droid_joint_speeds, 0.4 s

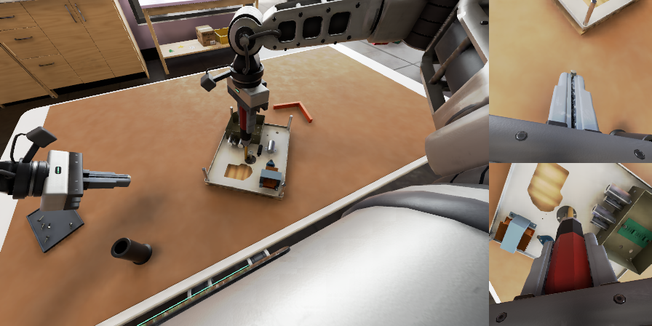R joints 103 46 -107 106 -82 81 -37, 430 -188 935, -1 0 -100, 100 9 -1, 31. L joints 60 64 -73 111 -68 52 -54, 408 143 903, 6 -73 -68, -100 -9 0, 2. Torso joints 387. Base. Head -25 54. Camera 105 -31 1251, 53 -25 -81, -42 -91 0

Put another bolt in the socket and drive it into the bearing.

[0.03, 0.01, 0.02, 0.02, 0.02, 0.03, 0.01, 1.00, 0.00, 0.00, 0.00, 0.01, 0.00, 0.00, 0.00, 1.00, 0.000, 0.000, 0.000, 0.000, 0.00, 0.00]
